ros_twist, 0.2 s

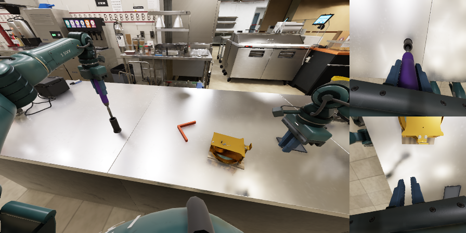R 439 -341 180, 0 0 -100, 100 0 0, 14. L 581 453 268, -1 1 -100, -17 -99 -1, 30. Base. Head 9 38. Camera 115 13 526, 78 12 -62, 15 -99 0

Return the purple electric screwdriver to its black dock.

right_twist: {linear: {x: 0.000, y: 0.000, z: 0.000}, angular: {x: 0.00, y: 0.00, z: 0.00}}
right_gripper: {position: 0.014}
left_twist: {linear: {x: -0.001, y: 0.001, z: -0.092}, angular: {x: 0.00, y: 0.00, z: 0.00}}
left_gripper: {position: 0.015}
cmd_vel: {linear: {x: 0.000, y: 0.000}, angular: {z: 0.00}}
head: {pan: 0.00, tilt: 0.00}
